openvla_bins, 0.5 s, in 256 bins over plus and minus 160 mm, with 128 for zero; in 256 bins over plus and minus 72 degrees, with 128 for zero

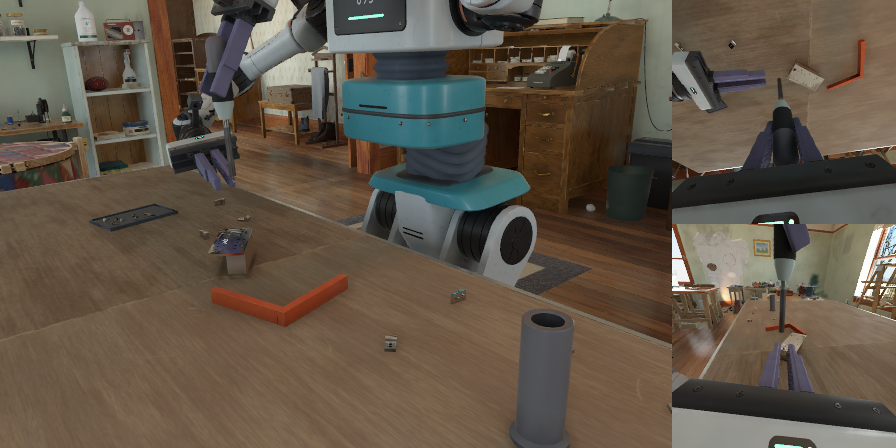R -197 -77 982, 43 46 -78, -90 27 -34, 13. L -193 -216 887, -34 94 -1, 59 21 -78, 34. Base. Camera 323, -5 -95 -30

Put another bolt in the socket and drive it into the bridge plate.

81 125 161 186 165 95 27 130 165 83 128 131 117 1 128 128 128
